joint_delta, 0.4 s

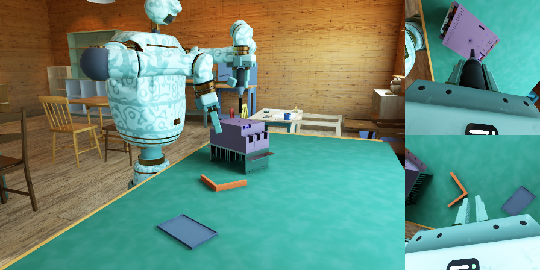R joints 86 67 -84 119 105 -88 53, 455 -274 243, 23 15 -96, 45 -89 -3, 14. L joints 98 22 -76 103 143 -131 35, 426 59 359, 1 0 -100, 100 -8 1, 37. Torso joints 356. Base. Camera 800 -1144 445, -41 88 -23, 91 41 -1

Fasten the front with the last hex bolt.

R537482484469571407534500 L486549496559494511501490 B500500500
